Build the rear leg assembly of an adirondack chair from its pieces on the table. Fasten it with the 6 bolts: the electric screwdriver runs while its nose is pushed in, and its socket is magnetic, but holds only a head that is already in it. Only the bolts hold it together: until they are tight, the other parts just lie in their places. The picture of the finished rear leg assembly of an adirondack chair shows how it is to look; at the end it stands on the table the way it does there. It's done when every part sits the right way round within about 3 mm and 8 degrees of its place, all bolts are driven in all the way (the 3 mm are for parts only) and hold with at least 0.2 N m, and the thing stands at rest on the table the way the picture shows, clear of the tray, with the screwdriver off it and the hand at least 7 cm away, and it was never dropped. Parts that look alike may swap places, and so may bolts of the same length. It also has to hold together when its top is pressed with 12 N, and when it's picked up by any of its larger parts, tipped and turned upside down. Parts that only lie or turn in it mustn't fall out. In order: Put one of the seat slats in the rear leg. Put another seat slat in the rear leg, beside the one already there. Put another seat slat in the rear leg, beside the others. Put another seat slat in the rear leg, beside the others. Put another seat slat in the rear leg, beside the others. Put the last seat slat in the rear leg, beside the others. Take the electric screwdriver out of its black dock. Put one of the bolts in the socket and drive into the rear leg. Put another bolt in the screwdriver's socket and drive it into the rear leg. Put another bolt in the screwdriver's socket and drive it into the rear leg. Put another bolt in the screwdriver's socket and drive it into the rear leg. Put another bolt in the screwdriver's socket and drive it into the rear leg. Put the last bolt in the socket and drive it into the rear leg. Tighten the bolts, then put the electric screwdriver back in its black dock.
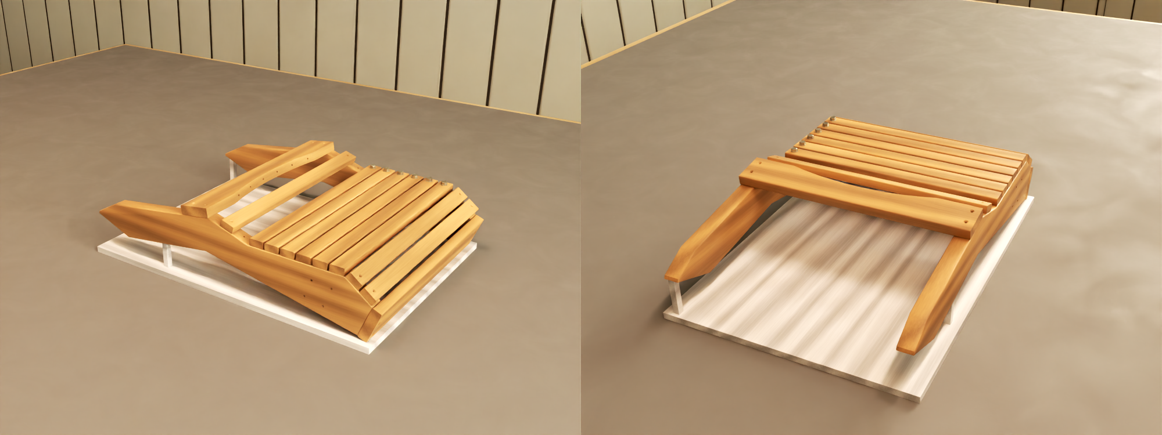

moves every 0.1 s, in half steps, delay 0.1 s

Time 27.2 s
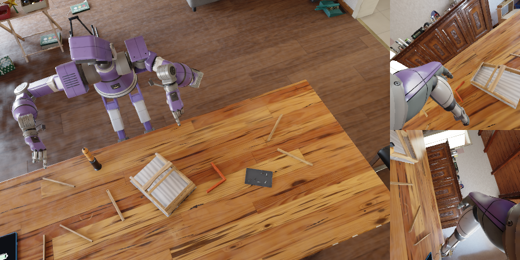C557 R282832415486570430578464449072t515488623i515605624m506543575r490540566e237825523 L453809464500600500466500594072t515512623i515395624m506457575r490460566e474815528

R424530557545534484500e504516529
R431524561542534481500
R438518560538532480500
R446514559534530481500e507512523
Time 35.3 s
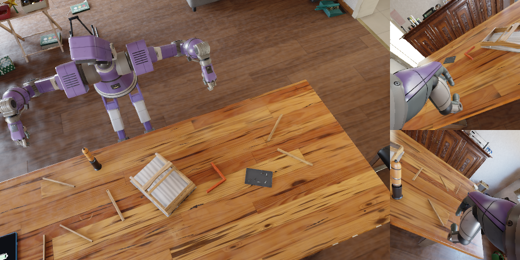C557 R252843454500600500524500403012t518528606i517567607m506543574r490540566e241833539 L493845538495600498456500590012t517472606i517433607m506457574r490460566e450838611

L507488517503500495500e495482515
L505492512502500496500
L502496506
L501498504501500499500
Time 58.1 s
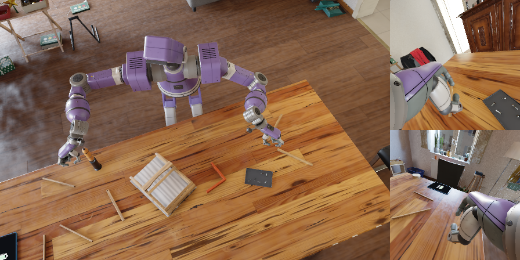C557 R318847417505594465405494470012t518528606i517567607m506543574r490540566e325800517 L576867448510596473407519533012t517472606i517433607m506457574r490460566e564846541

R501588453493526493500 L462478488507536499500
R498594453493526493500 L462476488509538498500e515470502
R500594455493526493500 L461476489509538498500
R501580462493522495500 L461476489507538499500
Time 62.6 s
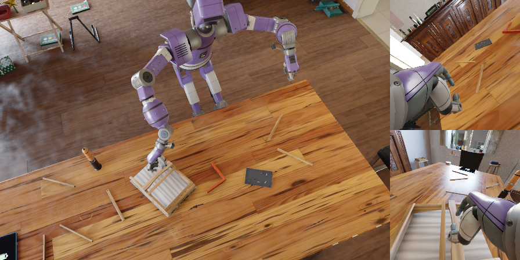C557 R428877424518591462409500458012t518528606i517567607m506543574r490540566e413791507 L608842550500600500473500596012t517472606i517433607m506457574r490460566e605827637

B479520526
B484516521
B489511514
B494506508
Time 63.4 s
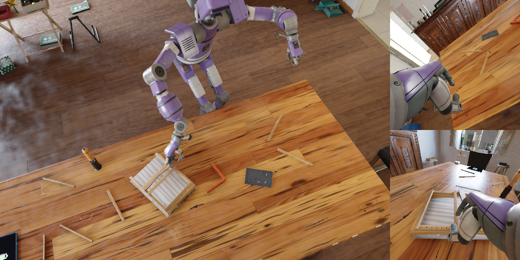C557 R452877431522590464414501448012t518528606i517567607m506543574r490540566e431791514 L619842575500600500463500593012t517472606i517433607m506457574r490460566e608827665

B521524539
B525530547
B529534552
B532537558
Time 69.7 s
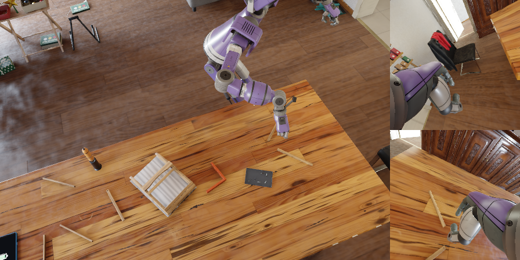C557 R594866473506598519516518403012t518528606i517567607m506543574r490540566e515805511 L688843652500600500423500564012t517472606i517433607m506457574r490460566e634827726

R566472592504430496500e515570505
R575464596500424494500e531566505
R570472596498426494500e540568502
R566454586492432491500e544552501
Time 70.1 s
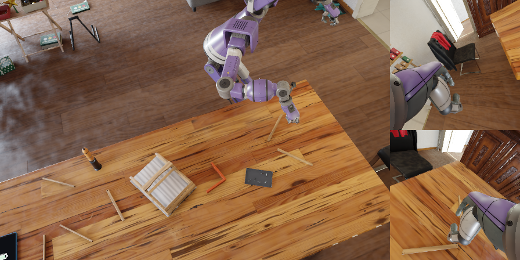C557 R606860491498598522561519423012t518528606i517567607m506543574r490540566e518819512 L688842652500600500423500564012t517472606i517433607m506457574r490460566e634827726

R559454581489436491500e548546500
R553448571485440489500e548534500
R546454564485446489500
R538456555485454492500e543520500
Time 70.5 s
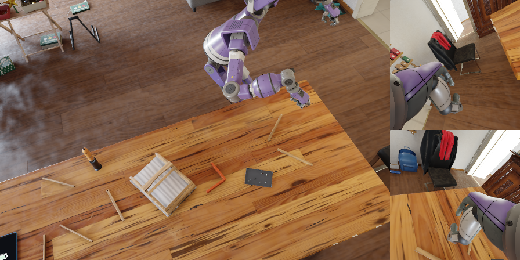C557 R618851507496599511589508456012t518528606i517567607m506543574r490540566e527829512 L688842652500600500423500564012t517472606i517433607m506457574r490460566e634827726

R530462546488462492500
R522470537489470494500e531512502
R513480523493480495500
R508488515495488497500
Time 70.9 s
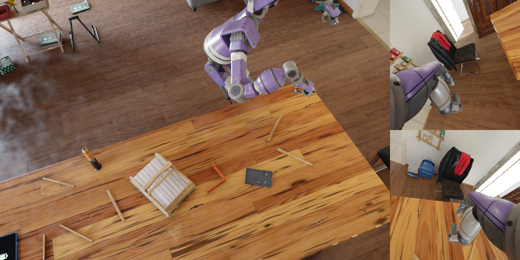C557 R624843516500600501598500481012t518528606i517567607m506543574r490540566e536832512 L688842652500600500423500564012t517472606i517433607m506457574r490460566e634827726

hold
hold
hold
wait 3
R499504493501506499500
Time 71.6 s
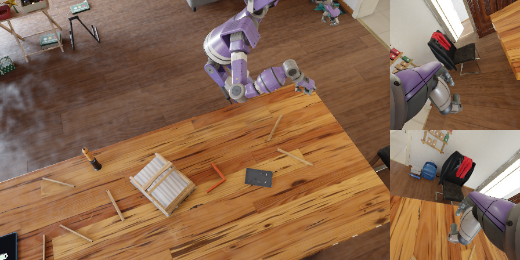C557 R624842517501600500599499483012t518528606i517567607m506543574r490540566e536832512 L688842652500600500423500564012t517472606i517433607m506457574r490460566e634827726

R498514483503514497500
R497524470503522495500
R497534460502530493500
R494538454503536492500
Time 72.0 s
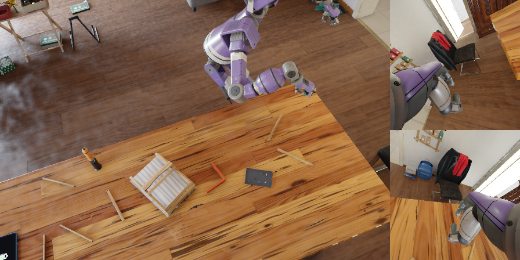C557 R624846512503600501596497472012t518528606i517567607m506543574r490540566e532833513 L688842652500600500423500564012t517472606i517433607m506457574r490460566e634827726

R494538454503536492500
R494540454503536492500
R494542454502536490500e483530517
R493542453503538489500
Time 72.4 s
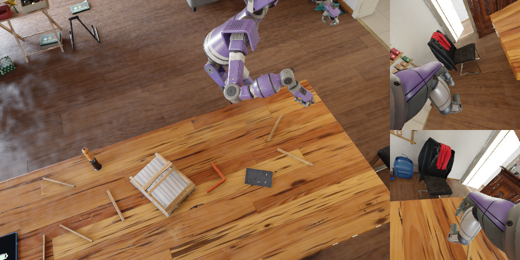C557 R623853504509600502587494451012t518528606i517567607m506543574r490540566e529836515 L688842652500600500423500564012t517472606i517433607m506457574r490460566e634827726

R493542453505538490500
R496540453503536492500
R497542454503536492500
R495542456503536492500
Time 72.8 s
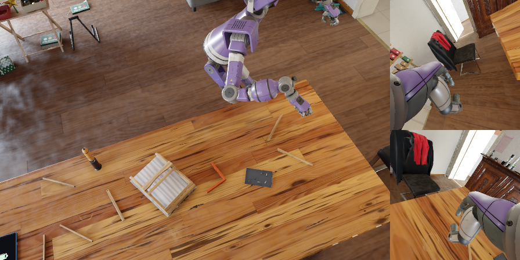C557 R622862493517599502568490427012t518528606i517567607m506543574r490540566e527844520 L688842652500600500423500564012t517472606i517433607m506457574r490460566e634827726

R494540454503538492500
R494540454503538492500
R494540454503536492500
R494542454502536490500
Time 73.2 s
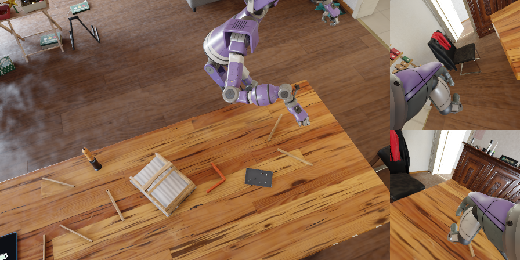C557 R622871484524597500546489412012t518528606i517567607m506543574r490540566e529850523 L688842652500600500423500564012t517472606i517433607m506457574r490460566e634827726

R496542453502538490500
R497540454503538492500
R497540454503536492500
R495542456503536492500
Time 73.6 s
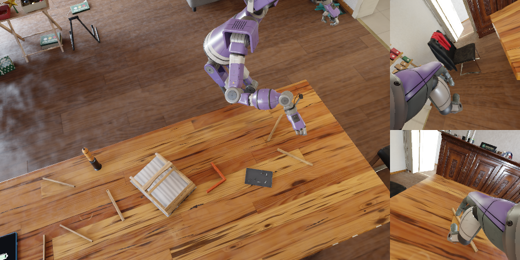C557 R621879474529596496521489403012t518528606i517567607m506543574r490540566e534856527 L688842652500600500423500564012t517472606i517433607m506457574r490460566e634827726

R495542456503536492500
R497542454503536492500
R497540454502538490500
R495540456502538490500
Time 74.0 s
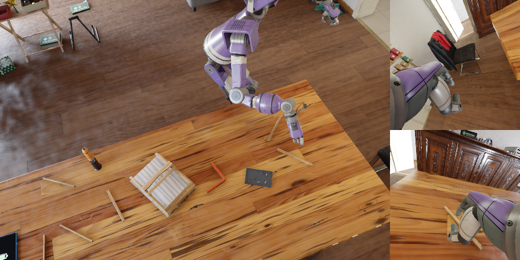C557 R620888464533594491495492400012t518528606i517567607m506543574r490540566e541859530 L688842652500600500423500564012t517472606i517433607m506457574r490460566e634827726

R497540457503538492500
R497540457503536492500
R495540456503538492500
R495540456503536492500
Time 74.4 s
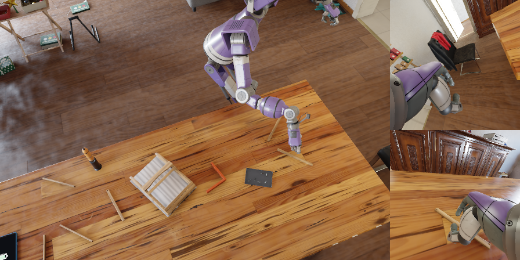C557 R619896455536592484469496405012t518528606i517567607m506543574r490540566e551860532 L688842652500600500423500564012t517472606i517433607m506457574r490460566e634827726

R495540459502532493500
R496538469500526494500
R498532483500516497500
R499526493
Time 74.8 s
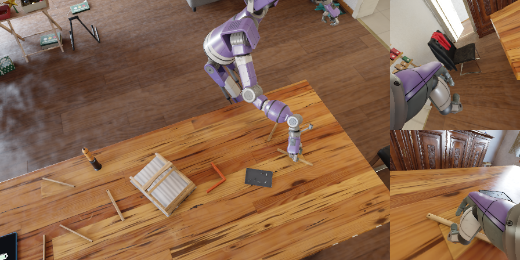C557 R619904447537591478450500414012t518528606i517567607m506543574r490540566e560858532 L688842652500600500423500564012t517472606i517433607m506457574r490460566e634827726

R500524500
R501516501
R500508500
hold
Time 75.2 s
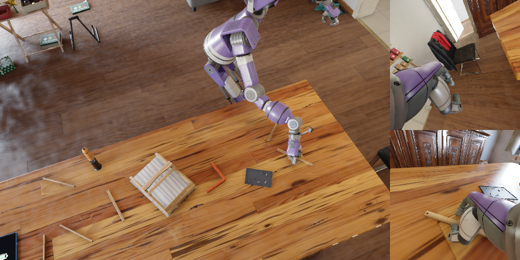C557 R619908447536590478448500414012t518528606i517567607m506543574r490540566e561858533 L688842652500600500423500564012t517472606i517433607m506457574r490460566e634827726

hold
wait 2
R500504500
R500510500
R501512499
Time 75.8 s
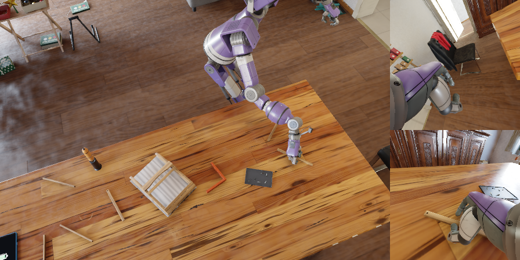C557 R619909447536590478448500414012t518528606i517567607m506543574r490540566e561858533 L688842652500600500423500564012t517472606i517433607m506457574r490460566e634827726

R500500500
hold
hold
hold
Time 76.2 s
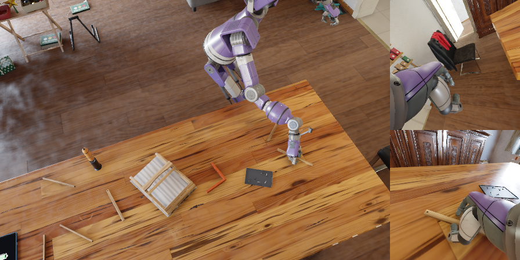C557 R619909447536590478448500414013t518527606i517567607m506543574r490540566e561858533 L688842652500600500423500564012t517472606i517433607m506457574r490460566e634827726

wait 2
Rt499500501
Rt499503500i500497500
Rt500505500i501495500
hold
Ri500495500
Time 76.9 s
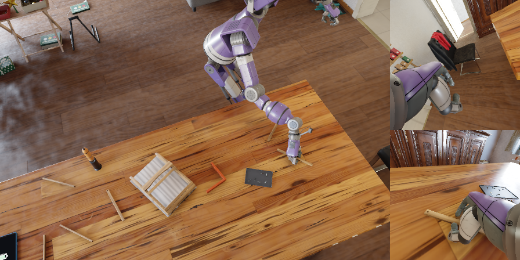C557 R619909447536590478448500414007t518531606i518563608m506543574r490540566e561858533 L688842652500600500423500564012t517472606i517433607m506457574r490460566e634827726

Ri500495500
Rt500501500
Rt500502500
Rt500503500i500499500
Rt500501499i500498499
Rt500503498i501495498m500501498r500500498
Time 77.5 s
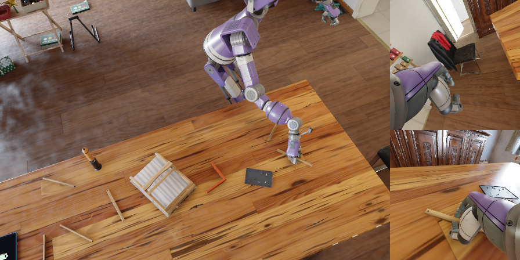C557 R619909447536590478448500414003t518533606i518559608m506543574r490540566e561858533 L688842652500600500423500564012t517472606i517433607m506457574r490460566e634827726

Rt501506497i502492496m500500497r500500497
Rm500500497
Rt500507497i501492496m500500497r500500497
R501502499m500500497r500500497
Ri501492496m500500497
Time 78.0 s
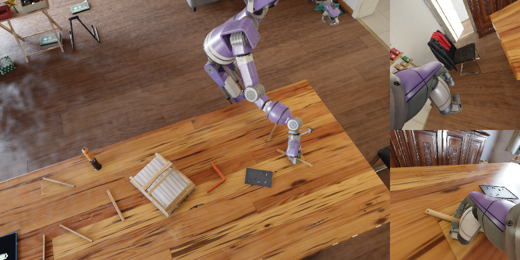C557 R619909447536590478448500414002t518533606i519558608m506543570r490540562e561858533 L688842652500600500423500564012t517472606i517433607m506457574r490460566e634827726

Rt501508497m500500497r500501497
Rm500500497r500501497
R500502500m500500497
Rm500500497r500501497
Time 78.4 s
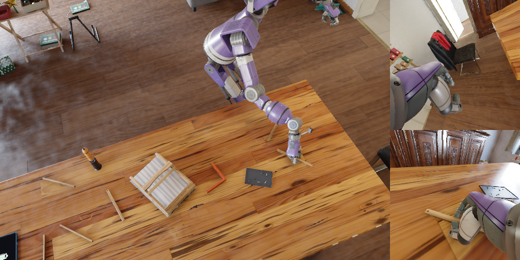C557 R619909447536590478448500414002t518533606i519558608m506543566r490541559e561858533 L688842652500600500423500564012t517472606i517433607m506457574r490460566e634827726

Rm500501498
Rm500501498r500501498
Rm500501499r500501499e525514526
Rm500501499
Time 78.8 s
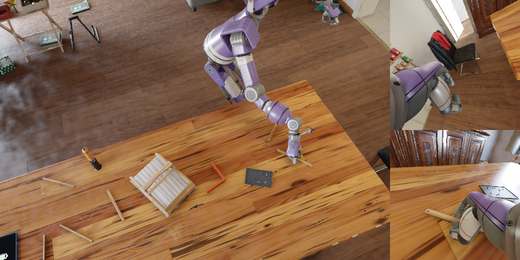C557 R619909447536590478448500414003t518533607i519558608m506544563r490543556e562859534 L688842652500600500423500564012t517472606i517433607m506457574r490460566e634827726

Rt500507496
hold
hold
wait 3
Rt500506497
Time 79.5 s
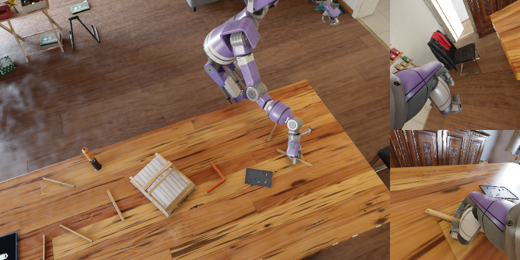C557 R619909447536590478448500414003t518534606i519558608m506545563r490543556e564860536 L688842652500600500423500564012t517472606i517433607m506457574r490460566e634827726

hold
hold
hold
hold
hold
hold
hold
hold
Ri501493497
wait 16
Rt501506497
hold
hold
hold
hold
hold
hold
hold
Re487494488
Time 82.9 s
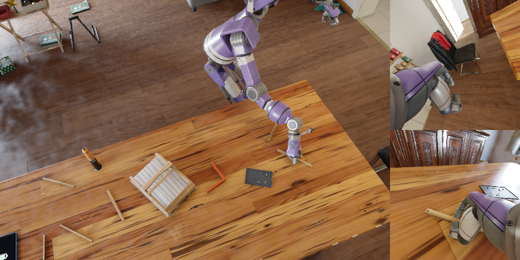C557 R619909447536590478448500414003t518534606i519558608m506545563r490543556e564860536 L688842652500600500423500564012t517472606i517433607m506457574r490460566e634827726

Re477488477
Re475484474
Re479482476
Re483484478
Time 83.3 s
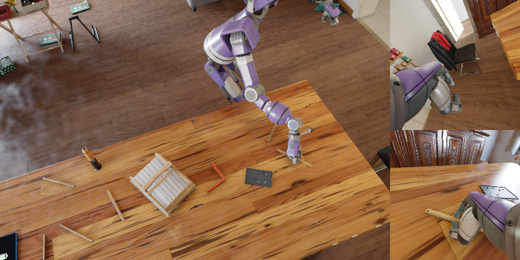C557 R619909447536590478448499414003t518533606i519558608m506545563r490543556e560857531 L688842652500600500423500564012t517472606i517433607m506457574r490460566e634827726

hold
hold
hold
hold
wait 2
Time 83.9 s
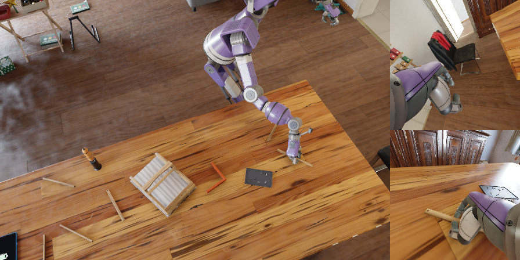C557 R619909447536590478448500414003t518533606i519558608m506545563r490543556e558856530 L688842652500600500423500564012t517472606i517433607m506457574r490460566e634827726

R500498500 L500502497497498503500
R501488499 L502506493494494508500
R503476500501498499500t500506497 L505510488489488515500
R504466502503496497500 L508514482486484520500
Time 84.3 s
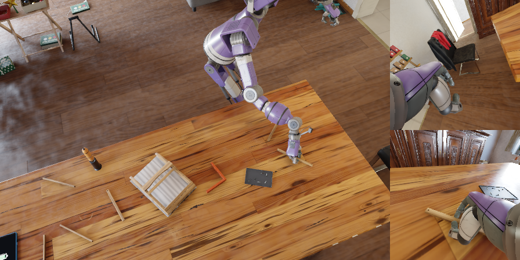C557 R619908447536591478448500414003t518533606i518558608m506545563r490543556e558856530 L688843651496600497421499562012t517472606i517433607m506457574r490460566e634827725

R504466510503490497500t500505497 L507518478483482526500
R510470520500480500500 L507520478481480527500
R516476534498472504500t500505498i501494497 L507520478481478527500
R522482542497466508500e465502497 L507518478480480526500
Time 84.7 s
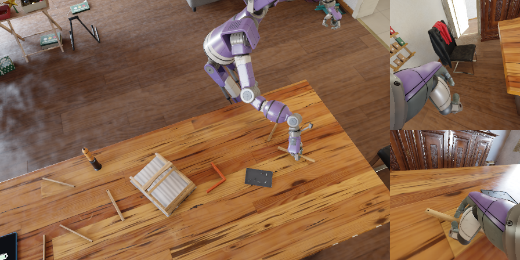C557 R621901451539591483460501409003t518533606i518558608m506545563r490543556e552857529 L689847646478596481414490550012t517472606i517433607m506457574r490460566e637832720

R523484547495462510500 L507520478480480526500
R523488547497462508500 L507520478481480527500
R523488547495464507500 L506520476481480527500
R524488548495462507500 L506520476481478527500
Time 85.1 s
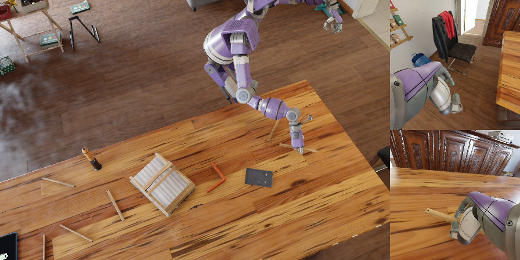C557 R626898461536593490485495401003t518533607i518558608m506545563r490543556e546857528 L690851641464586464411479540012t517472606i517433607m506457574r490460566e638837716

R524488545495462507500 L507522478480478526500
R524488545497462508500t500504498i501495497 L507522478480480526500
R526488547497464508500 L506522476482480524500
R523486547495464510500 L506520476483480526500
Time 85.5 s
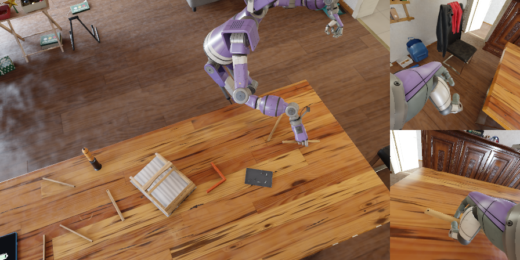C557 R630896470533594495509492401003t518533607i518558608m506545563r490543556e542857528 L691854636456574449410469531012t517472606i517433607m506457574r490460566e637841714

R523486547497464508500 L504520478481480527500
R524484545495464507500t500505498 L504522478481480527500
R524486545495464507500e492482485 L504524478481478527500
R524488545495462507500 L503522476480478526500
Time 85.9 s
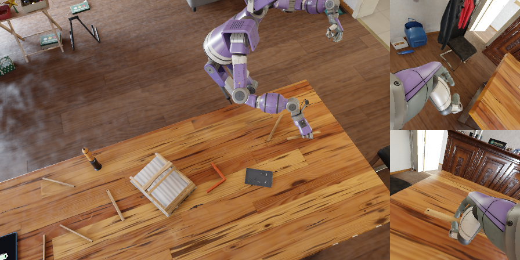C557 R634893480528596499534489406003t518533607i518558608m506545563r490543556e540855526 L691858631452558434414455523012t517472606i517433607m506457574r490460566e636845710

R524488545497462508500 L503522476480480526500
R526488547497464508500 L503522476480480526500
R524484545495464510500 L503524476481480527500
R526484547495464510500 L503524476481480527500
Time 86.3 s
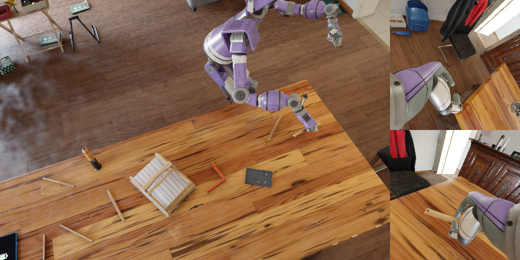C557 R639890489522598503558489419003t518533607i518558608m506545563r490543556e540852523 L692862625454538420421442518012t517472606i517433607m506457574r490460566e633851707

R524486548495464507500 L501522477483480526500
R524488548495462507500 L501522477480478526500
R523486547497462508500 L501522477481478527500
R524486548495462510500 L501522475481480527500
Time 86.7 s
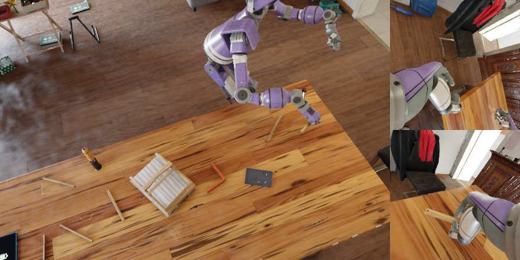C557 R644888499515599503577490437003t518533607i518558608m506545563r490543556e542849522 L693866620461518410430430516012t517472606i517433607m506457574r490460566e630856704

R526486547497464508500 L501522475481480527500
R526488547497464508500 L501522475480480526500
R524486548497464508500 L499522474481480527500
R524486548495464507500 L499520474483480526500
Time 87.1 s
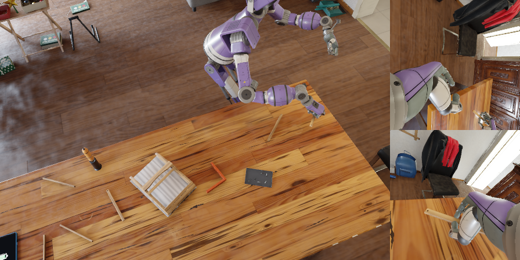C557 R649885509508600503591494460003t518533607i518558608m506545563r490543556e547847520 L694869615472499404442420517012t517472606i517433607m506457574r490460566e626862699

R524486548495464507500 L500520476482480524500
R523488547497466508500 L501516480485484519500
R523488547502474509500 L499512487491490514500
R523486544512488505500 L500506494
